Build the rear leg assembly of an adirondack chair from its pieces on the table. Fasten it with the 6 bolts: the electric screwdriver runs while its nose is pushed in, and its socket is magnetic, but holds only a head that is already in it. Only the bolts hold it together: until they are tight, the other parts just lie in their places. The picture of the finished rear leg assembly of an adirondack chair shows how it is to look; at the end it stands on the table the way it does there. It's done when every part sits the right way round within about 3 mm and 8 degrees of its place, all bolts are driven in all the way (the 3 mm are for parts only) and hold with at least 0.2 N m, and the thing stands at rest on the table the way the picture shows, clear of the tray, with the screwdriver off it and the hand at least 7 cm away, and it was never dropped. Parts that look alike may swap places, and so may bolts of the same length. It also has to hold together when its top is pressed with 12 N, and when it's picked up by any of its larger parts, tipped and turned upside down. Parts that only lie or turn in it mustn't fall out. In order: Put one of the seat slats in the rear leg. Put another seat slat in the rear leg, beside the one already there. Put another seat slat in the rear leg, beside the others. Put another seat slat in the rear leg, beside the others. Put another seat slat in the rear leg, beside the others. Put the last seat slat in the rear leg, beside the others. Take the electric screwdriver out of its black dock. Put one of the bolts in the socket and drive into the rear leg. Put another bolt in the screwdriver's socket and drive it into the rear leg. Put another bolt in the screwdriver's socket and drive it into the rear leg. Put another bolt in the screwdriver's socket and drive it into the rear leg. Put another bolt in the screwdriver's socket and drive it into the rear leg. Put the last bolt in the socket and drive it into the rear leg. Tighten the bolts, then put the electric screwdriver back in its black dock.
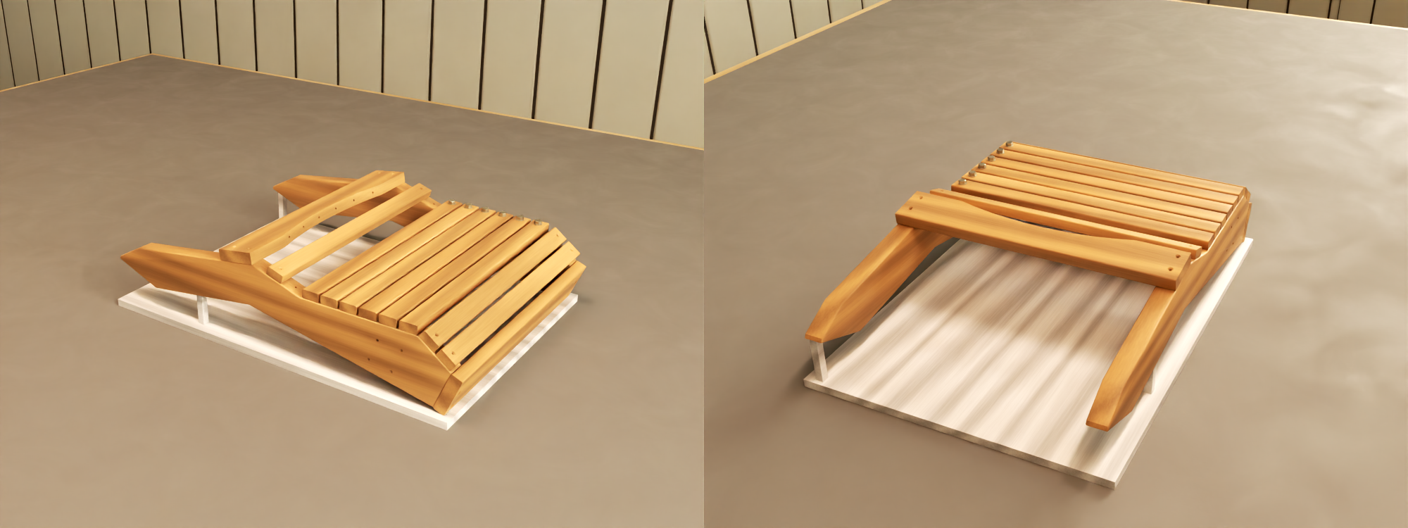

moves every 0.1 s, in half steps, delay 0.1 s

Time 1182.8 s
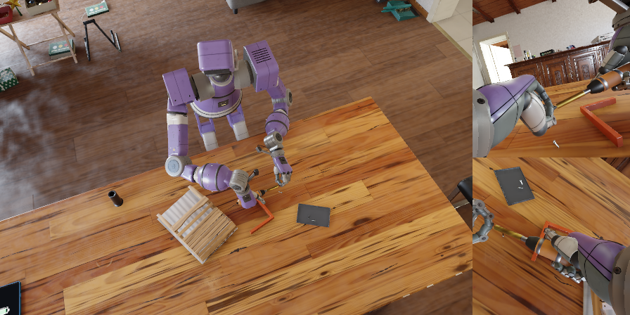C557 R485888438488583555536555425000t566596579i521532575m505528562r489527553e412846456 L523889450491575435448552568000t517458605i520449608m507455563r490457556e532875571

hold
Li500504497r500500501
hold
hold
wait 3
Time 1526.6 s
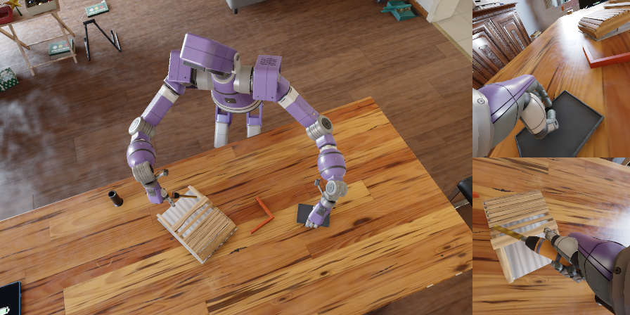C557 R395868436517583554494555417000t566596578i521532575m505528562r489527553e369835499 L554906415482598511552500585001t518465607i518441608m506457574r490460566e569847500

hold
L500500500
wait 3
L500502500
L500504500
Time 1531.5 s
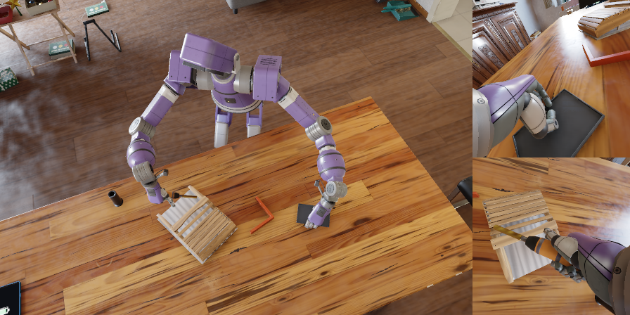C557 R395868436517583554494555417000t566596578i521532575m505528562r489527553e369835499 L554907415482598511552500585001t518465607i518441608m506457574r490460566e568848500

L501460501
L500462500
L500476500
hold
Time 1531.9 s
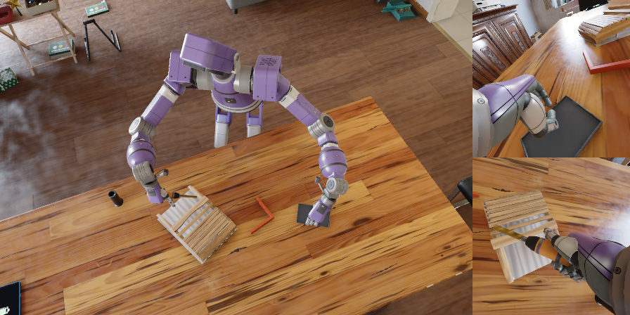C557 R395868436517583554494555417000t566596578i521532575m505528562r489527553e369835499 L554899415483598511552500585001t518465607i518441608m506457574r490460566e571845501

hold
L500500500
hold
Li500500501
Lt500497496i500503506
Lt501493488i498504514
Lt502492483i499508515
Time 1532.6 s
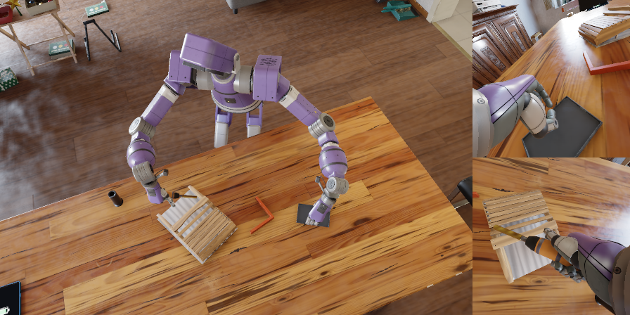C557 R395868436517583554494555417000t566596578i521532575m505528562r489527553e369835499 L554899415482598511552500585000t518462603i518443615m506457574r490460566e571845501

Lt503494479i499509509
Lt502497486
hold
Lt501500496i501504499
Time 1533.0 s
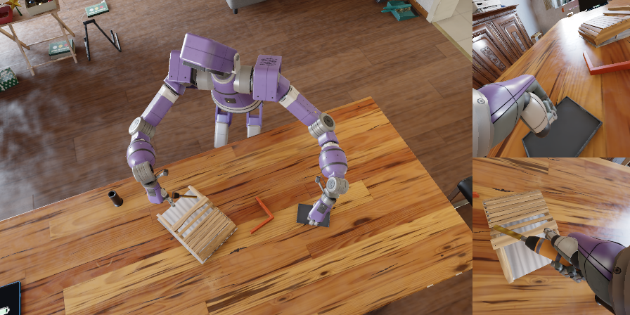C557 R395868436517583554494555417000t566596578i521532575m505528562r489527553e369835499 L554899415482598511552500585000t520456583i517451625m506457574r490460566e571845501

hold
hold
L500504497i500499500
L498510494
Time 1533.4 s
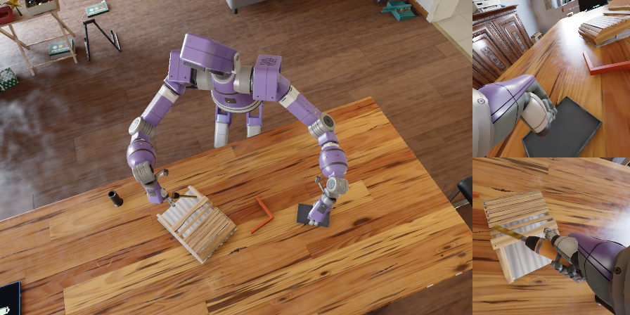C557 R395868436517583554494555417000t566596578i521532575m505528562r489527553e369835499 L554900415482598511552500585000t521456580i518454624m506457574r490460566e571845501

L495516491i500499500
L496516490i500502500
L498512491
hold
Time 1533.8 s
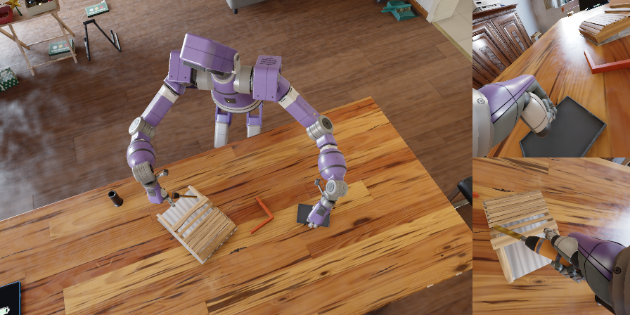C557 R395868436517583554494555417000t566596578i521532575m505528562r489527553e369835499 L553903413482598511552500585000t521456580i518454624m506457574r490460566e568846499

Li500498501
hold
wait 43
L503502500
L503506500
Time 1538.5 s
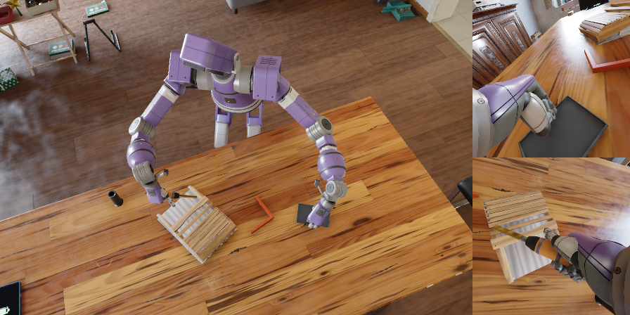C557 R395868436517583554494555417000t566596578i521532575m505528562r489527553e369835499 L554903413482598511552500585000t521456580i518452625m506457574r490460566e568846498

L501508499
L500506500
L500504500
L500506500
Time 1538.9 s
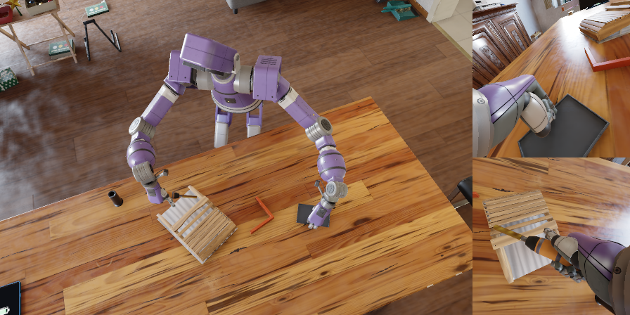C557 R395868436517583554494555417000t566596578i521532575m505528562r489527553e369835499 L554904412482598511552500585000t521456580i518452625m506457574r490460566e568847498

L500500500
Li499499500
hold
hold
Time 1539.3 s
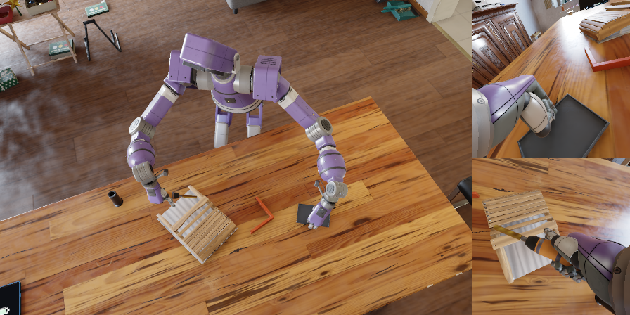C557 R395868436517583554494555417000t566596578i521532575m505528562r489527553e369835499 L554904412482598511552500585000t521456580i517453624m506457574r490460566e568847498

hold
Li500498501
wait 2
L501498499500502500500
L504500496
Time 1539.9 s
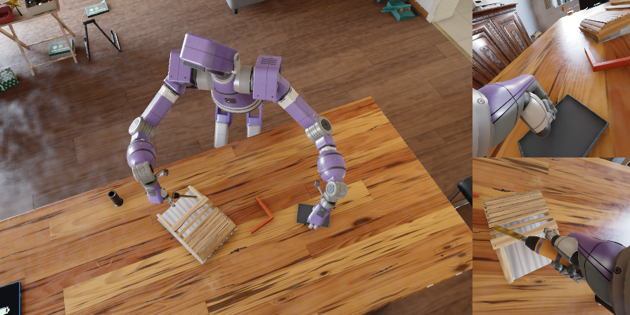C557 R395868436517583554494555417000t566596578i521532575m505528562r489527553e369835499 L554904412482598511552500585000t521456580i518453624m506457574r490460566e568847498

L506500495
L506500498
L507500499
L508500500
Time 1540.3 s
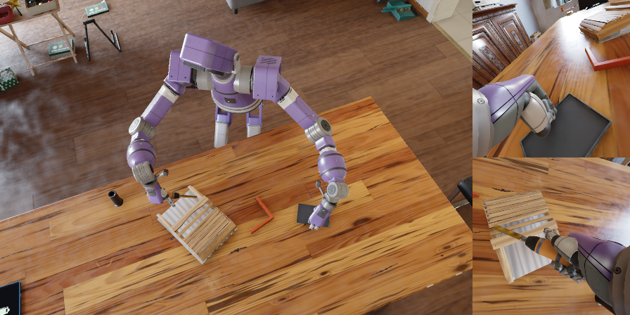C557 R395868436517583554494555417000t566596578i521532575m505528562r489527553e369835499 L555904412482598511553500585000t521456580i518452625m506457574r490460566e567846497

L507500502
L505498506
L507500507
L507500507
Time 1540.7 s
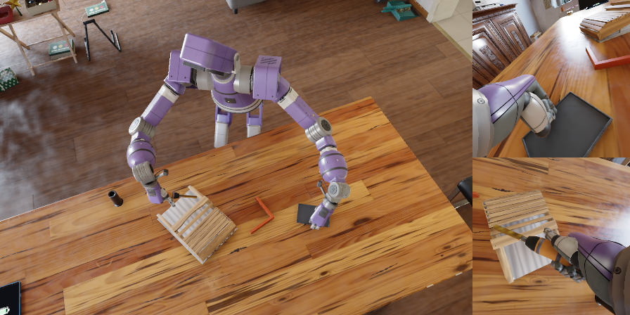C557 R395868436517583554494555417000t566596578i521532575m505528562r489527553e369835499 L556904412482598511553500585000t521456580i518452625m506457574r490460566e568846497

L507500505
L507500505
L507500505
hold
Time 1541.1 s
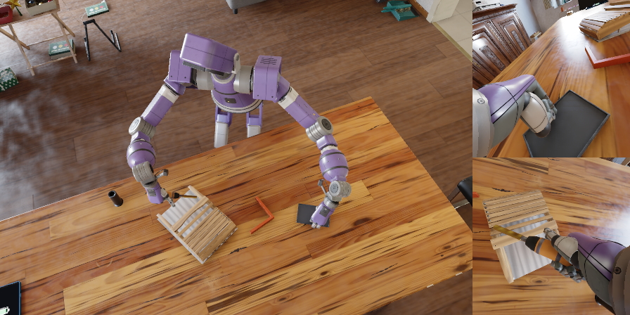C557 R395868436517583554494555417000t566596578i521532575m505528562r489527553e369835499 L557904413482598511553500585000t521456580i518452625m506457574r490460566e568846498

L501500501
L500498500
L499494501
L497486500
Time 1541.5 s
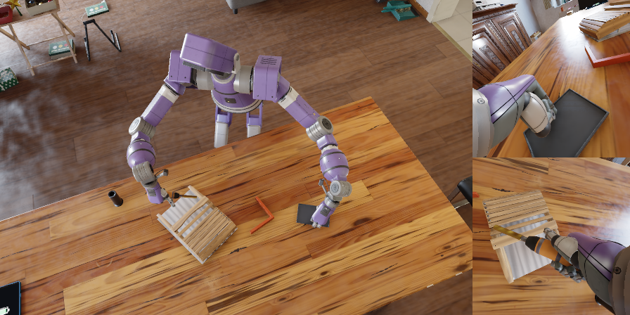C557 R395868436517583554494555417000t566596578i521532575m505528562r489527553e369835499 L558904414482598511553500585000t521456580i518452625m506457574r490460566e568846498

L497478500
L504474496
L517474493
L525476486
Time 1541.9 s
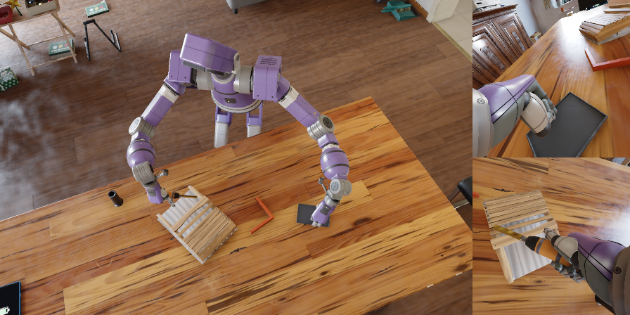C557 R395868436517583554494555417000t566596578i521532575m505528562r489527553e369835499 L558900413483598511553500585000t521456580i518452625m506457574r490460566e570845499

L528484483
L522492486
L516498491
L509500495
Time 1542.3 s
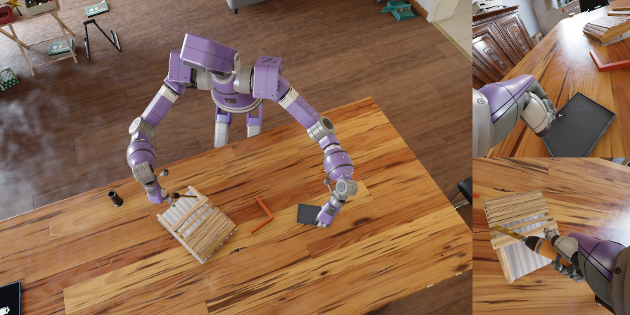C557 R395868436517583554494555417000t566596578i521532575m505528562r489527553e369835499 L563896410482598511553500585000t521456580i518452625m506457574r490460566e569842494

hold
hold
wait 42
L500502500
L490508504
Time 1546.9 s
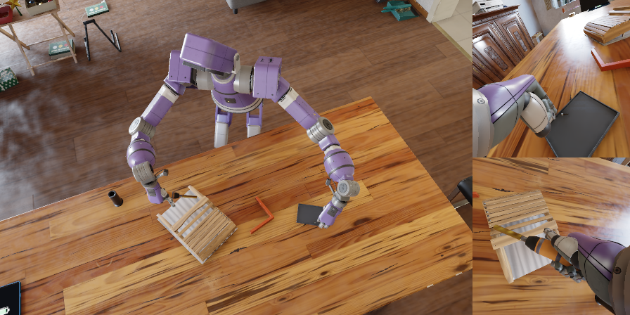C557 R395868436517583554494555417000t566596578i521532575m505528562r489527553e369835499 L564896410482598511553500585000t521456580i518452625m506457574r490460566e568842493

L477516507
L470520508
L470522508
L481522506
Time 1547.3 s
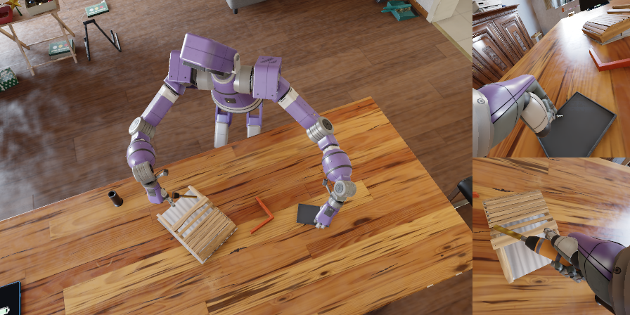C557 R395868436517583554494555417000t566596578i521532575m505528562r489527553e369835499 L560899411482598511553500585000t521456580i518452625m506457574r490460566e568844495

L493520504
L500512500
hold
hold
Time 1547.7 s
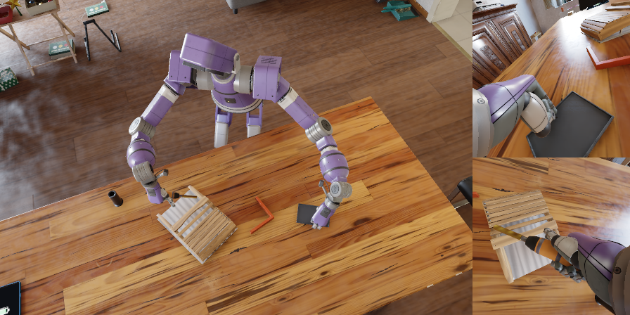C557 R395868436517583554494555417000t566596578i521532575m505528562r489527553e369835499 L558903412482598511553500585000t521456580i518452625m506457574r490460566e567846496

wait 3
L500502500
L501504501500498500500
L501506501
L501506501
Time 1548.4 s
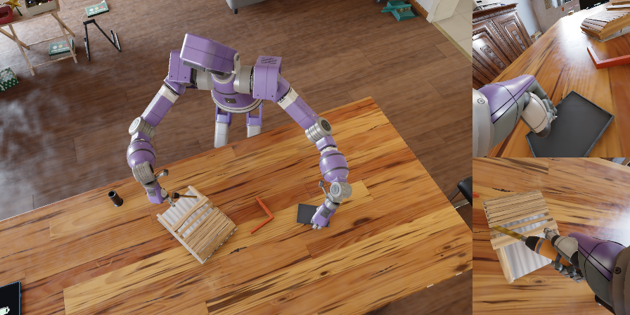C557 R395868436517583554494555417000t566596578i521532575m505528562r489527553e369835499 L558904412482598511552500585000t521456580i518452625m506457574r490460566e567846496

L500506500
L500506500
L500500500
Li499499500
hold
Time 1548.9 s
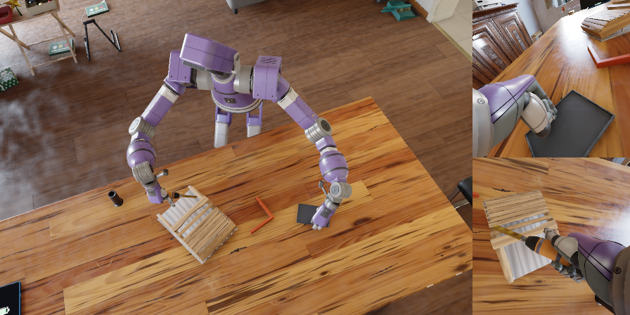C557 R395868436517583554494555417000t566596578i521532575m505528562r489527553e369835499 L558904412482598511552500585000t521456580i518452624m506457574r490460566e567846496

hold
hold
Li500498501
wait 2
L503500500i500501500
L505500503
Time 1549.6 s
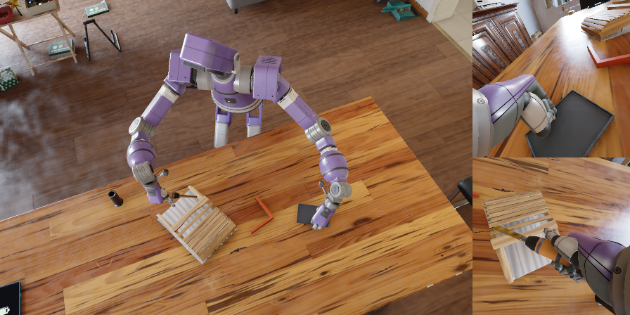C557 R395868436517583554494555417000t566596578i521532575m505528562r489527553e369835499 L558904412482598511552500585000t521456580i517451625m506457574r490460566e567846496

L508500503
L507500505
L505500503
L505500503
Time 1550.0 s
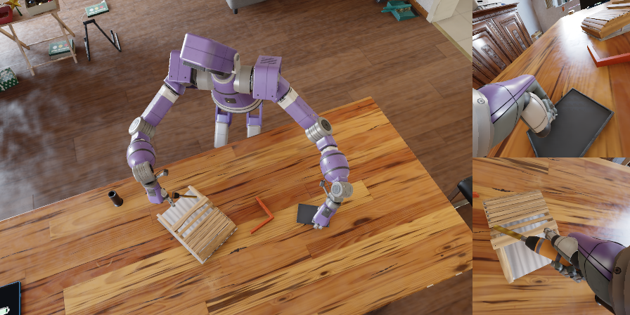C557 R395868436517583554494555417000t566596578i521532575m505528562r489527553e369835499 L559904412482598511552500585000t521456580i517452624m506457574r490460566e567846496

L507500505
L507500505
L507500505
L505500506
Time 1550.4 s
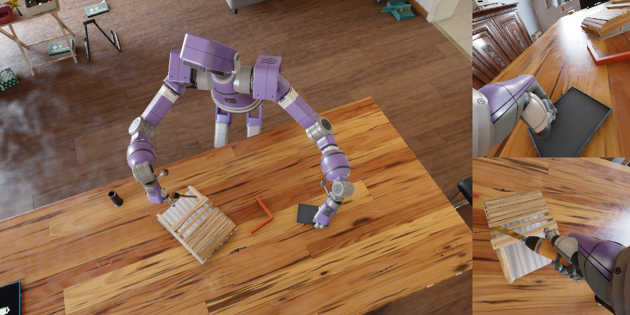C557 R395868436517583554494555417000t566596578i521532575m505528562r489527553e369835499 L561904413482598511552500585000t521456580i517452624m506457574r490460566e568846497

L505500506
hold
hold
L500498500
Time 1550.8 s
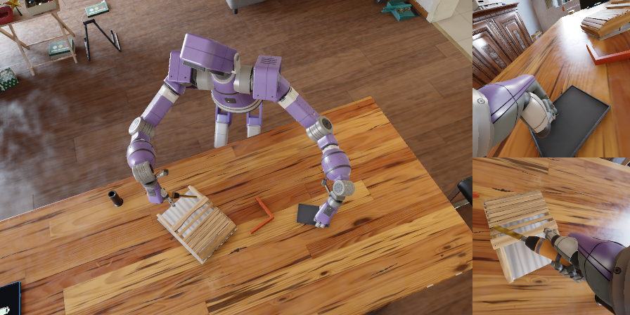C557 R395868436517583554494555417000t566596578i521532575m505528562r489527553e369835499 L561904414482598511552500585000t521456580i517452624m506457574r490460566e568846498

L499494499
L497484497
L499476499
L507472496
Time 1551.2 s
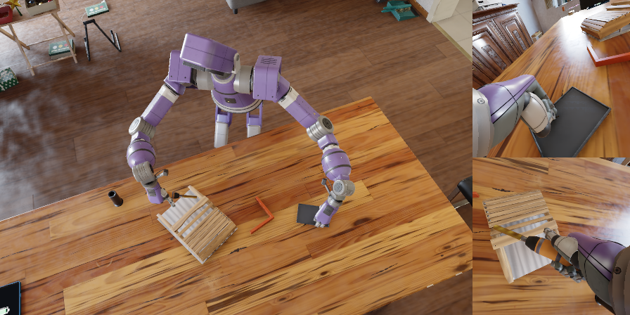C557 R395868436517583554494555417000t566596578i521532575m505528562r489527553e369835499 L561902413482598511552500585000t521456580i517452624m506457574r490460566e569845498

L519474494
L526480487
L528486486
L521492487
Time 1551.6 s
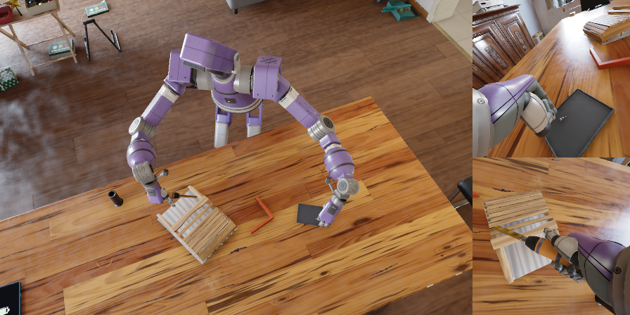C557 R395868436517583554494555417000t566596578i521532575m505528562r489527553e369835499 L565897412482598511552500585000t521456580i517452624m506457574r490460566e570843496

L515496490
hold
hold
hold
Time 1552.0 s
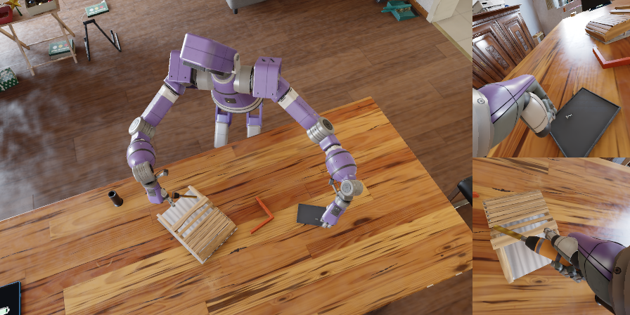C557 R395868436517583554494555417000t566596578i521532575m505528562r489527553e369835499 L567897410482598511552500585000t521456580i517452624m506457574r490460566e568841492

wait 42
Lt500500501i500498501
Lt499500512i498486503
Lt497514535i497466504
Lt495541543i498456502
Lt495553530i499457498
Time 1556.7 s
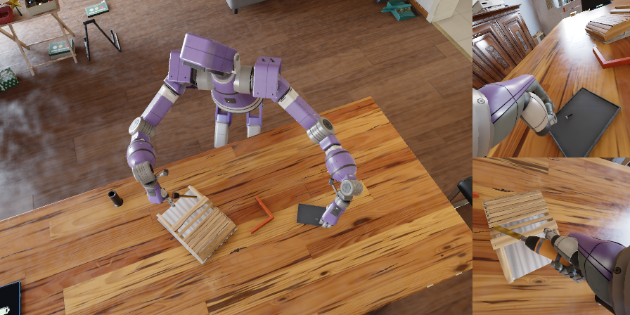C557 R395868436517583554494555417000t566596578i521532575m505528562r489527553e369835499 L567897410482598511552500585012t519467613i515425629m506457574r490460566e568841492

Lt497540511i500470495
Lt499522499
Lt499509498
hold
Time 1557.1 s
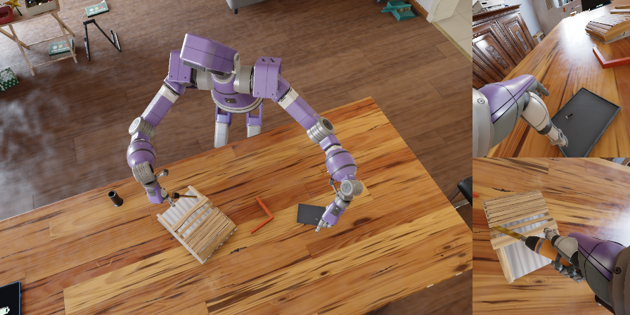C557 R395868436517583554494555417000t566596578i521532575m505528562r489527553e369835499 L567897410482598511552500585069t515510624i515395624m506457574r490460566e568841492

hold
Lt500501500
hold
hold
hold
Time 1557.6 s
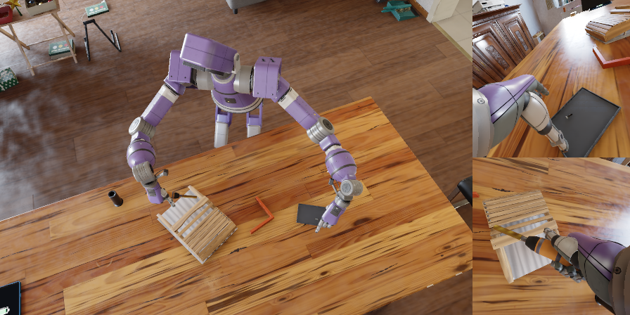C557 R395868436517583554494555417000t566596578i521532575m505528562r489527553e369835499 L567897410482598511552500585072t515512623i515395624m506457574r490460566e568841492

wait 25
L501506504500498500500t500495501i500504501
L496520514500488500500t500489501i500509501
R500500500 L493530522500482500500t500486501i500511501
L493530517500486500500t500488501i500513497
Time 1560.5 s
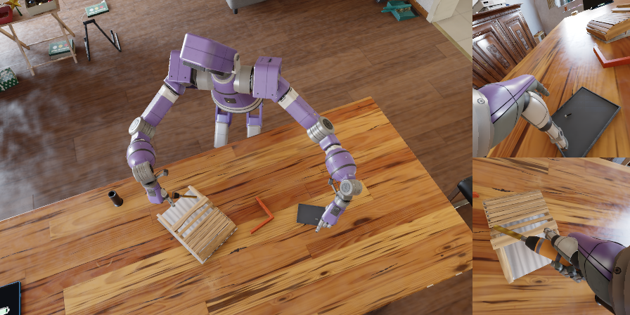C557 R395868436517583554494555417000t566596578i521532575m505528562r489527553e369835499 L567898411482598510549500587066t515509624i515399625m506457574r490460566e569842495

L498524507i500513490
Li501513484
Lt500500497i501511485
Lt500497494i501510492
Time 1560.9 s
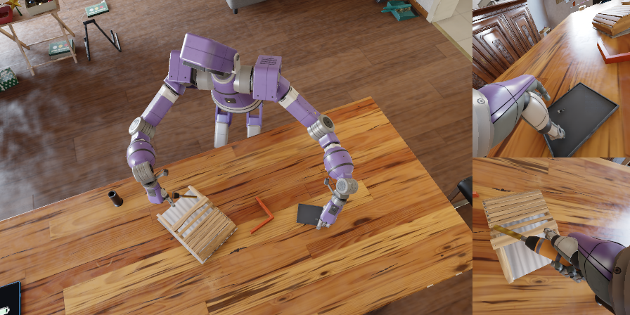C557 R395868436517583554494555417000t566596578i521532575m505528562r489527553e369835499 L566903413481598509544500590043t515496625i515420613m506457574r490460566e570845499

L500500500t500491487i501510497
Lt501489483i502511500
Lt501490487i502512500
Lt501491493i501511500
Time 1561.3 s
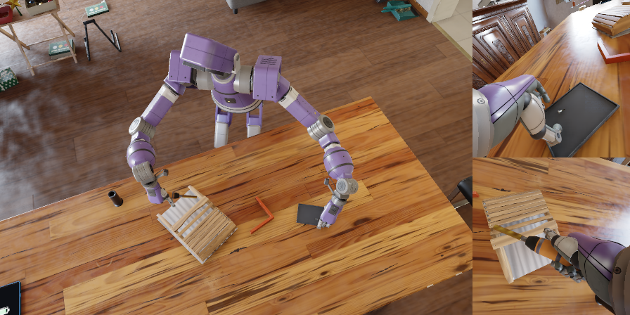C557 R395868436517583554494555417000t566596578i521532575m505528562r489527553e369835499 L566903413481598509544500590028t516487614i517431608m506457574r490460566e570845499

Lt501491498i500505500
Lt501488499i500504500
hold
Lt500490500
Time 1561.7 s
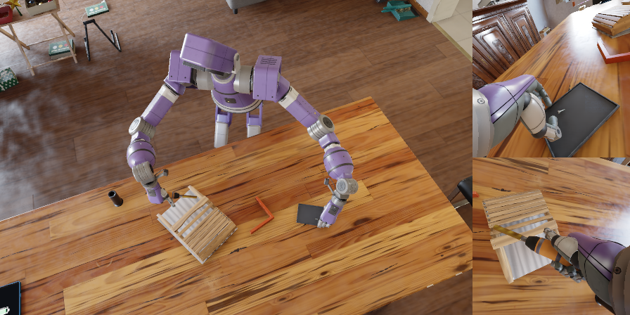C557 R395868436517583554494555417000t566596578i521532575m505528562r489527553e369835499 L566903413481598509544500590010t517474607i518440608m506457574r490460566e570845499

Lt500497500
Lt500498498i501506497m500500498r500500498
Lt501492494i502512493m500500497r500500497
Lt502487493i503514491m500500497
